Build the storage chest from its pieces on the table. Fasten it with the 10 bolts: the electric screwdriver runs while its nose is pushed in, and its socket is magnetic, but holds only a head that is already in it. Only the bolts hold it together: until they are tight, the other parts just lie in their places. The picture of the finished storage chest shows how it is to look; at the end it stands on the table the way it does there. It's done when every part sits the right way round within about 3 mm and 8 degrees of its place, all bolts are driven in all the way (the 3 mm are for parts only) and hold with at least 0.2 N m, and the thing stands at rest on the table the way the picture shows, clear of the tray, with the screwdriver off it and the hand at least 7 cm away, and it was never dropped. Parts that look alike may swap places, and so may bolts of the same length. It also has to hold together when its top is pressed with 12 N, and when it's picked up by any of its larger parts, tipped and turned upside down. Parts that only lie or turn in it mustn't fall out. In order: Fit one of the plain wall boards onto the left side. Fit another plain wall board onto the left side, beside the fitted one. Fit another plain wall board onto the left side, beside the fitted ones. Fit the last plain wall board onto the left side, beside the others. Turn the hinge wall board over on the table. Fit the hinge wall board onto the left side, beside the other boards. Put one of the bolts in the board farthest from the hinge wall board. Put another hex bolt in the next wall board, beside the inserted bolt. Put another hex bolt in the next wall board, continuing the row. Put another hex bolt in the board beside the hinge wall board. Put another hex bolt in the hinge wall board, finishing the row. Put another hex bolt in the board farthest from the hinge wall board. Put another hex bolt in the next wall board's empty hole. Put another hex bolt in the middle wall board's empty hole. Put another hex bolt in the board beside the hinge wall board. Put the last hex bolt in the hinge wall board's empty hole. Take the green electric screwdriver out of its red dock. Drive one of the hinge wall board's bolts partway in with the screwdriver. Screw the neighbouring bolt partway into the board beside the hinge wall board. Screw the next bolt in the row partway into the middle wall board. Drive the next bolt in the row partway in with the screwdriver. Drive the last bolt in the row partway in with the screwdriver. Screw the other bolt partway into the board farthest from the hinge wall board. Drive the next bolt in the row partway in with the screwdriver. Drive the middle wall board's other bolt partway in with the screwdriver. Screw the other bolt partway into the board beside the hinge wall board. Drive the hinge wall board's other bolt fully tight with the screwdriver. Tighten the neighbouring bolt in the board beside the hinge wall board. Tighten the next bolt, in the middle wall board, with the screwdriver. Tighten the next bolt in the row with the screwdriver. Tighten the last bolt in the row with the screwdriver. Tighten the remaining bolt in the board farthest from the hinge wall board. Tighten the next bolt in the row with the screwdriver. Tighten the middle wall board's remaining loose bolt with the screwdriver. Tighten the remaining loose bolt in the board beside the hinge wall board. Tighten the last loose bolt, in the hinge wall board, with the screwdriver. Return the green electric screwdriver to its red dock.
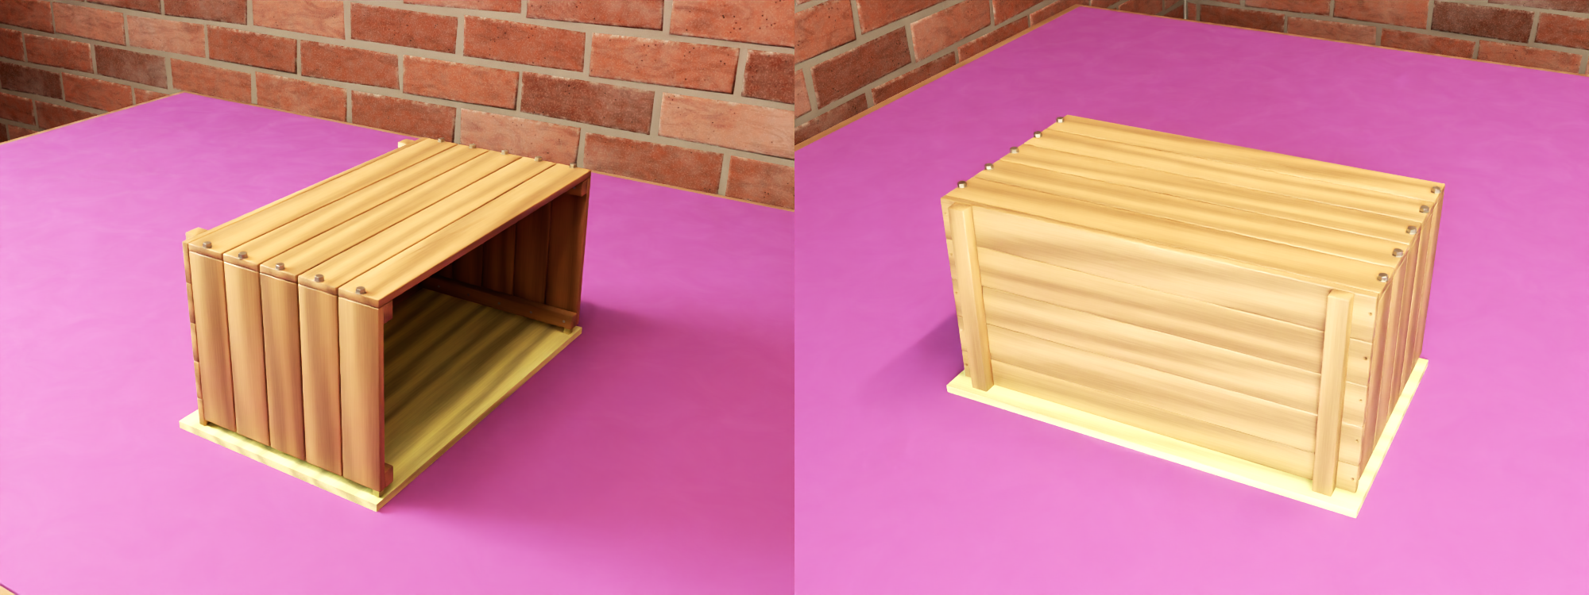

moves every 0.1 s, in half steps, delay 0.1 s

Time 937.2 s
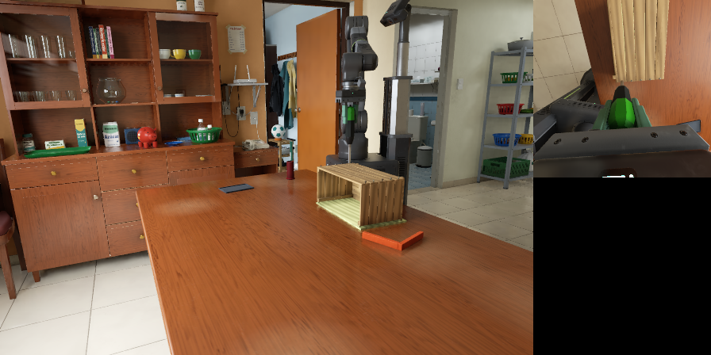C513 R588534608500600500406500466033e611431686

R499484501
R499482501
hold
hold
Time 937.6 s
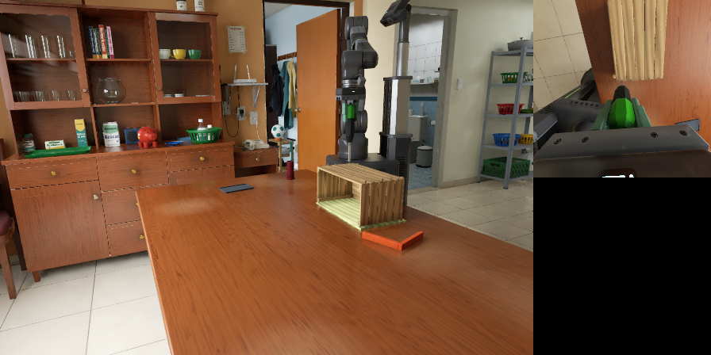C513 R588532608500600500406501466033e611431687

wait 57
R500496500
R501490496
R503484486
R506478466
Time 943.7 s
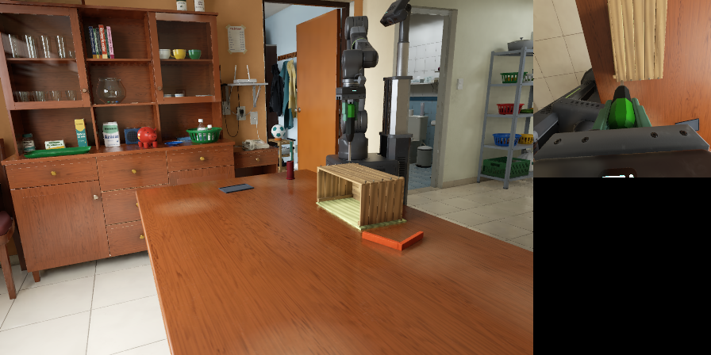C513 R589531607500600500406500466033e611431686

R508476446
R513476425
R515476411
R518478405
